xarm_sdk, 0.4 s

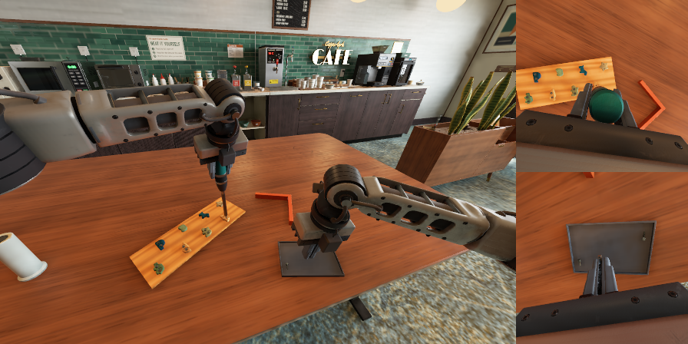R 375 -185 45, 12 10 -99, 2 -100 -10, 2. L 560 10 183, 39 14 -91, 34 -94 1, 32. Base. Head -10 31. Camera 129 -16 429, 85 -15 -51, -18 -98 0
right.set_servo_cartesian([375.1, -184.5, 45.1, -174.4, -6.7, 0.3])
right.set_gripper_position(19)
left.set_servo_cartesian([560.0, 10.0, 183.2, 179.6, -24.3, 20.2])
left.set_gripper_position(250)
base.move(0.0, 0.0, 0.0)
head.move(-10.4, 30.5)

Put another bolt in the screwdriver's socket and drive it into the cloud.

right.set_servo_cartesian([412.3, -91.9, 47.5, -170.6, -18.2, 11.8])
right.set_gripper_position(41)
left.set_servo_cartesian([559.8, 10.1, 184.1, 179.6, -24.4, 20.2])
left.set_gripper_position(174)
base.move(0.1, 0.1, 0.0)
